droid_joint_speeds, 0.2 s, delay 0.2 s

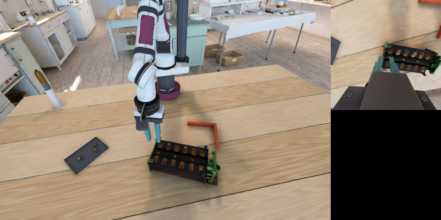R joints 15 38 88 -17 64 167, 437 -118 128, 0 1 -100, 35 94 1, 21. Camera 762 -117 539, -74 10 -66, 17 98 -4

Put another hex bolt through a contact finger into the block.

[0.46, 0.21, -0.39, -0.09, 0.20, -0.09, 0.73]
